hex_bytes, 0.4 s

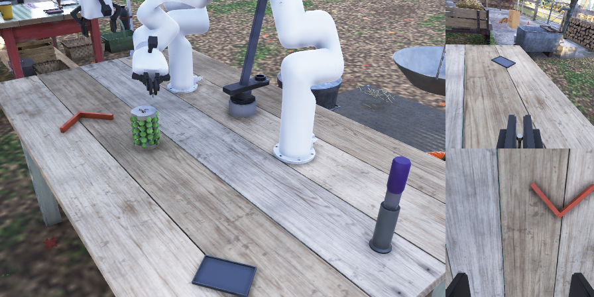R -420 354 1397, 0 100 0, -81 1 -58, 89. L -201 431 1088, 22 27 -94, -95 -15 -27, 6. Camera 644, 0 51 86, 100 0 0

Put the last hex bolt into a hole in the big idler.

7FF80080080080080000369985A5AF4F197192FF02
